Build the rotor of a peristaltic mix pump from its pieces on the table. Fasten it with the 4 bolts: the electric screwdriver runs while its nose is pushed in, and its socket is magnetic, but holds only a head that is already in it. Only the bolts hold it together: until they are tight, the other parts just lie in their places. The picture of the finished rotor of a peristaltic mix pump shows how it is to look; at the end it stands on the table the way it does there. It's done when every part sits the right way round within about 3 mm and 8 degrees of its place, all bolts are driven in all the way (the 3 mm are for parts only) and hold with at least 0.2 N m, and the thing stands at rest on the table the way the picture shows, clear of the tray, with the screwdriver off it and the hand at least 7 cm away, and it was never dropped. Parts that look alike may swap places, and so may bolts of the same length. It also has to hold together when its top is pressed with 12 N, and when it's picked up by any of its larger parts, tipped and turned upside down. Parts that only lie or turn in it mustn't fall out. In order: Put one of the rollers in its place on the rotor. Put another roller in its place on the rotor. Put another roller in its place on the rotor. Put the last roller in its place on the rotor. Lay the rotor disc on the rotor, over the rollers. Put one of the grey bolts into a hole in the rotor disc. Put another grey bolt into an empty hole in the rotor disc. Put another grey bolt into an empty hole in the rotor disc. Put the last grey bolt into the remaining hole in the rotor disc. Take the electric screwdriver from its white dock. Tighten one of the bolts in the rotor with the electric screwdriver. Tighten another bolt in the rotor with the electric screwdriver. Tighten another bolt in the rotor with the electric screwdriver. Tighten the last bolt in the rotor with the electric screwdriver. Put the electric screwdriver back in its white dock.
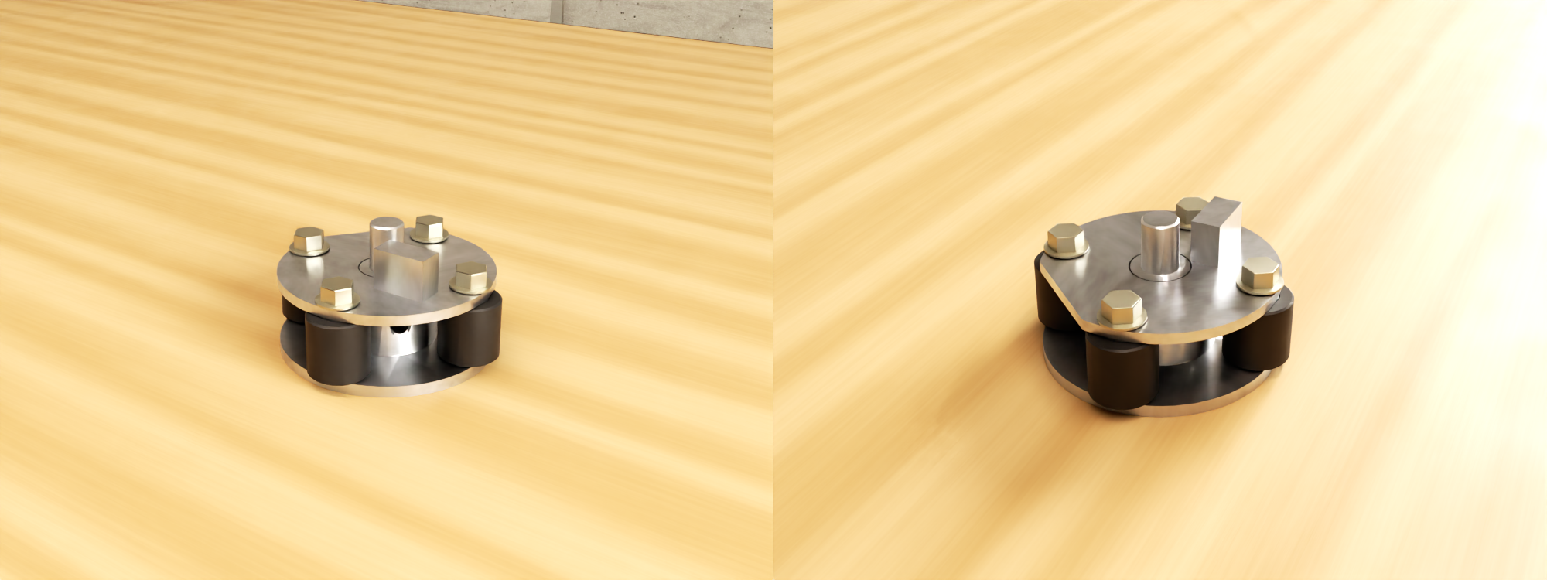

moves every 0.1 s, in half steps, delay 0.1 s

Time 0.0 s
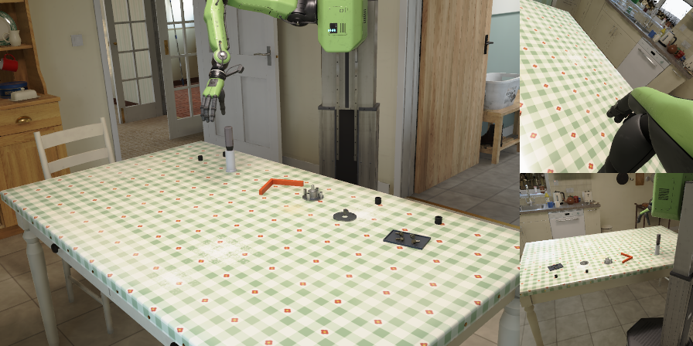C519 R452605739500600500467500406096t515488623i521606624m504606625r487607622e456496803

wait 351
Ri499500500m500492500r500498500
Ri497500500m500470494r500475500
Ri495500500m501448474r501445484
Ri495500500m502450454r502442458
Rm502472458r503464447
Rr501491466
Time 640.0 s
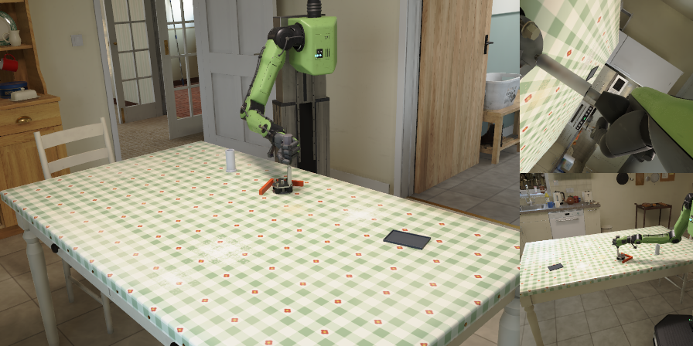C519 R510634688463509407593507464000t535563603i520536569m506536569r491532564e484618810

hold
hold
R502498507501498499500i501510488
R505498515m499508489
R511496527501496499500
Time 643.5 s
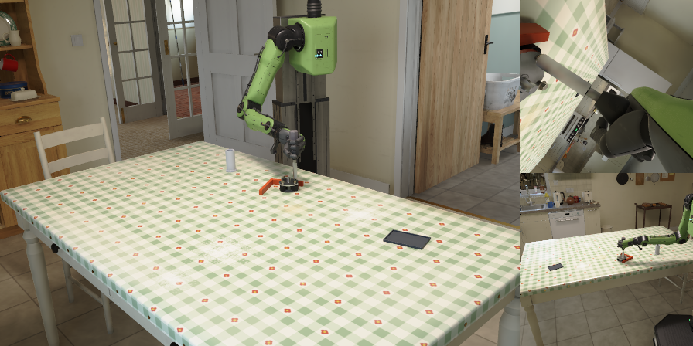C519 R518634702472508404596507472000t535563603i520536569m505536569r491532564e481619822

hold
hold
Ri501510488
Rm501508489
hold
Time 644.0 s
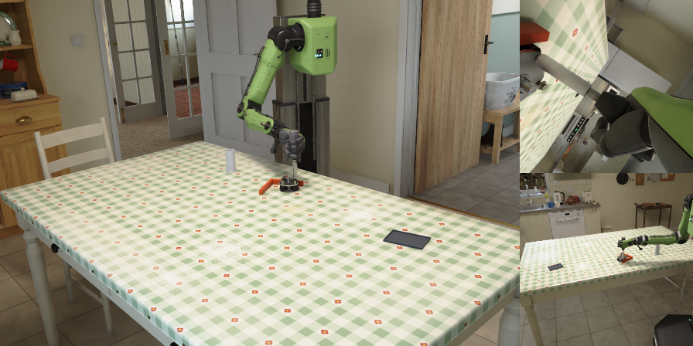C519 R518634702472508404596507472000t535563603i519536569m505536569r491532564e481619822

hold
hold
hold
hold
hold
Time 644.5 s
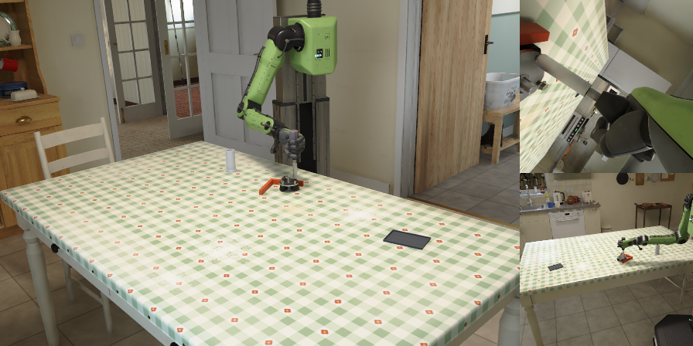C519 R518634702472508404596507472000t535563603i519536569m506536569r491532564e481619822

Ri502510488
R490498502m500508489
R480498495
R471498489
R469498489
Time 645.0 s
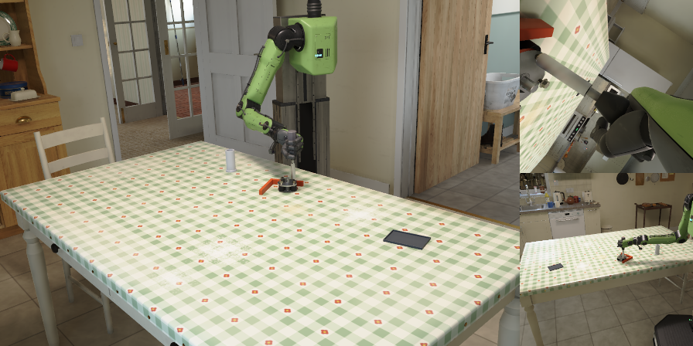C519 R515634701471508405596507472000t535563603i520536569m506536569r491532564e480618821

R469498489503500500500i501510488
R470498488
R473498488500500500500
R474498492m499508489
R485498505501498501500
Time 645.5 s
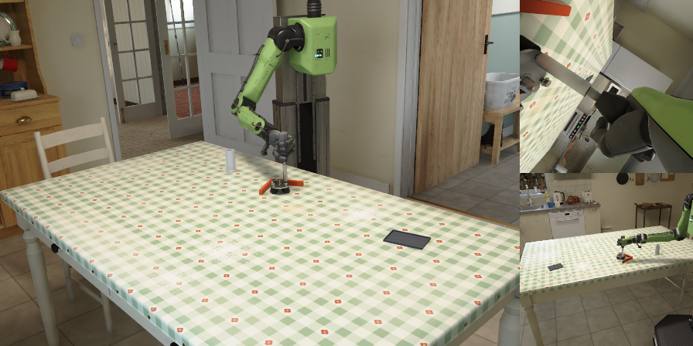C519 R507634697471508405596507471000t535563603i520536569m506536569r491532564e475615818

R496498516501496501500
R502498521501494499500
R503498523501494499500
R503498523503494500500
R503498523503494500500m500508489
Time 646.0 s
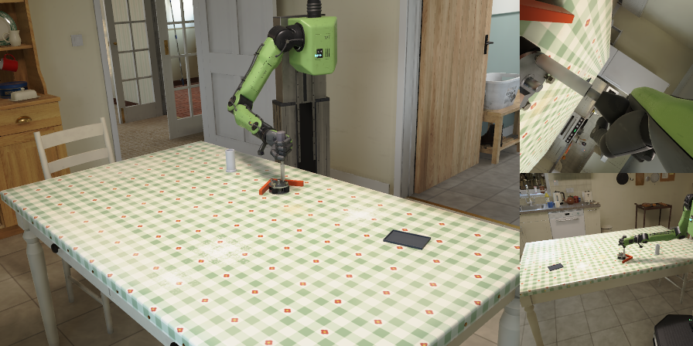C519 R507634700475508404597507475000t535563603i520536569m505536569r491532564e471613819

R502498521503494500500
R502498521503494500500
R503498523503494500500i501510488
R503498523503494500500
hold
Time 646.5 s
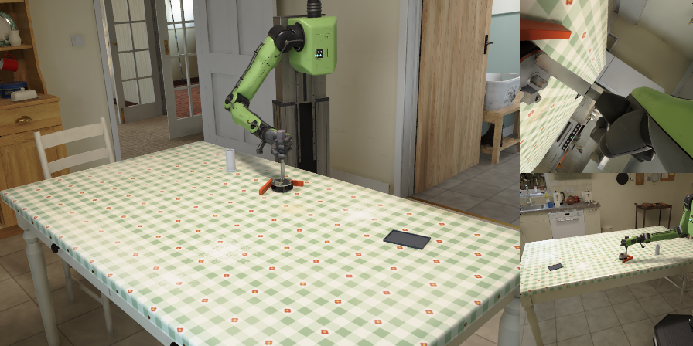C519 R508634705480508402598507480000t535563603i520536569m505536569r491532564e468611822

R502498507501498499500m501508489
hold
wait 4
Rm500508489
hold
hold
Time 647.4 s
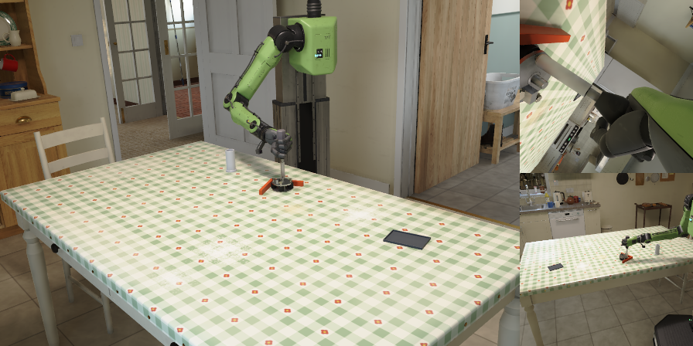C519 R508634706481508402598507482000t535563603i520536569m506536569r491532564e467610823

hold
hold
hold
hold
Rr500509488
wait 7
Rm499508489
hold
hold
Rm500508489
hold
hold
hold
hold
hold
Rr499508488
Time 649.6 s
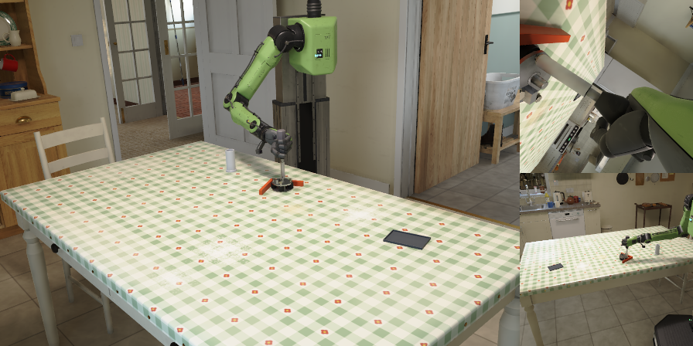C519 R508634706481508402598507482000t535563603i520536569m505536569r491532564e467610823

hold
Rm501508489
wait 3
R500498503
R493498499i501510487
R489496495
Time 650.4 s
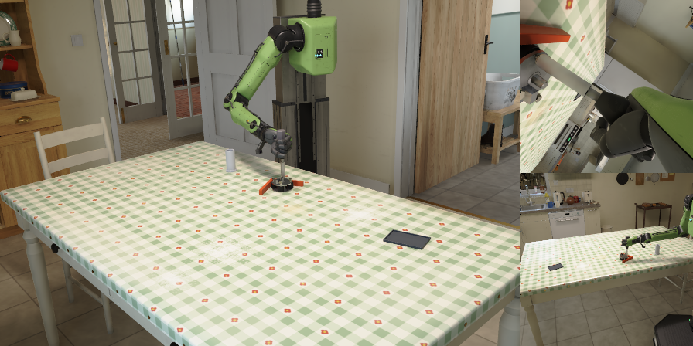C519 R508634706481508402598507482000t535563603i520536569m506536569r491532564e467610823

R494496500
R504498507m500508489
R506498508
hold
R502496504
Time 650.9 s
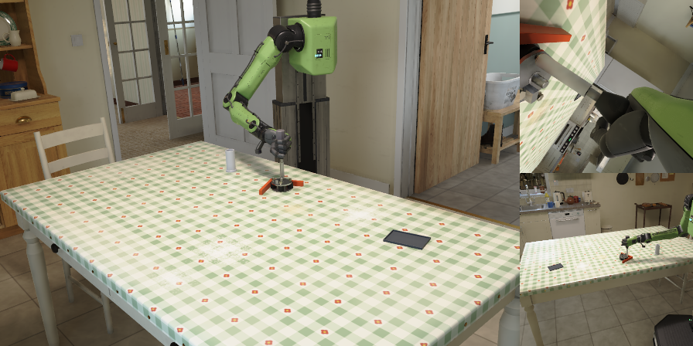C519 R507634706481508402598507482000t535563603i520536569m506536569r491532564e466610823

hold
hold
Rm499508490
hold
hold
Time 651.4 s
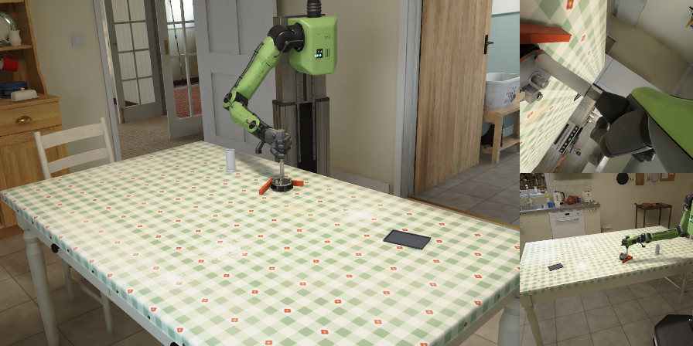C519 R507634706481508402598507482000t535563603i520536569m505536569r491532564e466610823

hold
Ri501510488m500508489
hold
hold
hold
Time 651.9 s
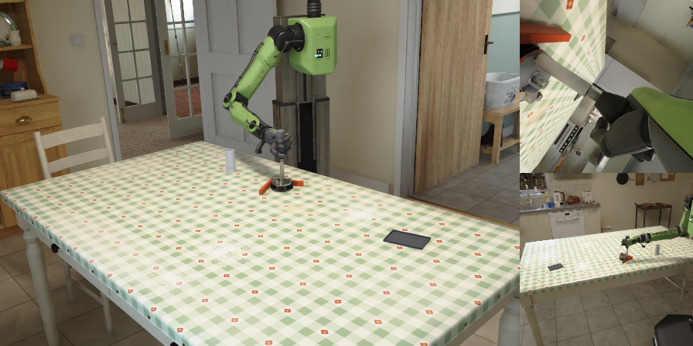C519 R507634706481508402598507482000t535563603i520536569m505536569r491532564e466610823

hold
hold
hold
Rm501508489
hold
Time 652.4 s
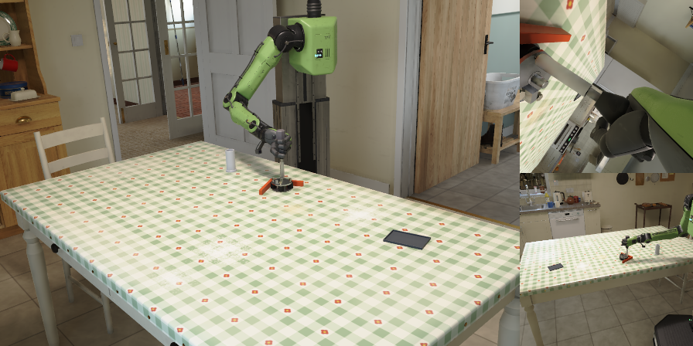C519 R507634706481508402598507482000t535563603i520536569m505536569r491532564e466610823

hold
hold
hold
hold
hold
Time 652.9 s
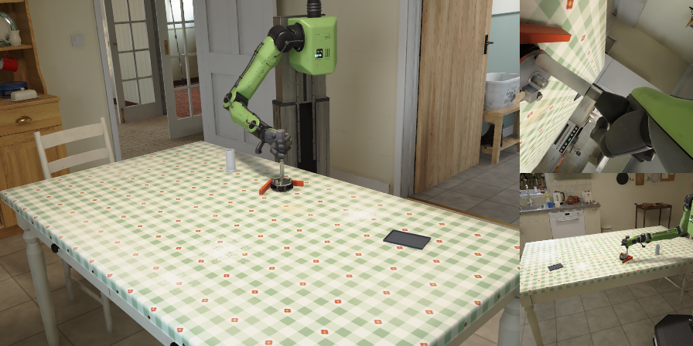C519 R507634706481508402598507482000t535563603i520536569m506536569r491532564e466610823

Rm500508489
hold
hold
hold
hold
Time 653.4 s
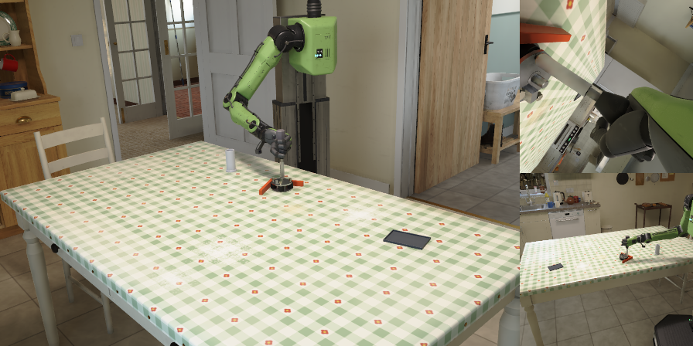C519 R507634706481508402598507482000t535563603i520536569m506536569r491532564e466610823

hold
Rr500509489
hold
hold
Rm499507489
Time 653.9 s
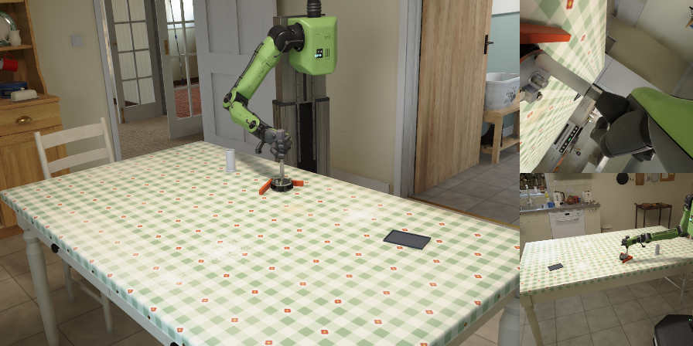C519 R507634706481508402598507482000t535563603i520536569m506536569r491532564e466610823

hold
hold
hold
R500498503r499508488
R499504501
